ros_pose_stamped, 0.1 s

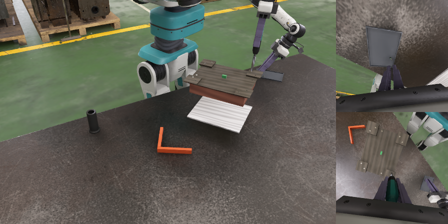R 530 -70 326, -4 -2 -100, -44 90 0, 27. L 434 242 44, -40 -31 -86, 60 -80 1, 8. Base. Camera 1045 -1125 802, -56 58 -59, 72 69 0
right_pose: {position: {x: 0.5302, y: -0.0698, z: 0.3261}, orientation: {x: 0.226, y: -0.974, z: 0.004, w: 0.020}}
right_gripper: {position: 0.0268}
left_pose: {position: {x: 0.4339, y: 0.2417, z: 0.0441}, orientation: {x: 0.916, y: 0.306, z: -0.246, w: 0.085}}
left_gripper: {position: 0.0080}
base: {forward: 0.0000, left: 0.0000, turn_left: 0.000}

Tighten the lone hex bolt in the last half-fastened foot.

right_pose: {position: {x: 0.5296, y: -0.0691, z: 0.3231}, orientation: {x: 0.157, y: -0.987, z: 0.003, w: 0.020}}
right_gripper: {position: 0.0000}
left_pose: {position: {x: 0.4341, y: 0.2420, z: 0.0436}, orientation: {x: 0.916, y: 0.306, z: -0.246, w: 0.085}}
left_gripper: {position: 0.0090}
base: {forward: 0.0000, left: -0.0001, turn_left: 0.000}
